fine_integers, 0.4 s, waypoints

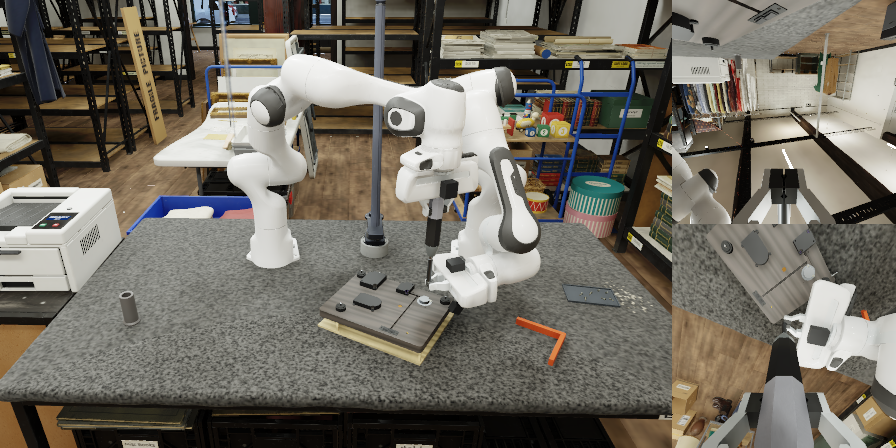R 529 108 408, 1 0 -100, -43 90 -1, 32. L 526 117 202, 26 -96 -10, 97 26 0, 2. Camera 1585 -92 879, -90 -3 -44, -3 100 0
52926,10823,40849,-6821,30527,-48,3233,52578,11667,20167,10733,14072,-9741,160

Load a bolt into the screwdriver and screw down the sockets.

53000,10856,41229,-6806,30526,12,2234,52563,11695,20369,10727,13975,-9741,283
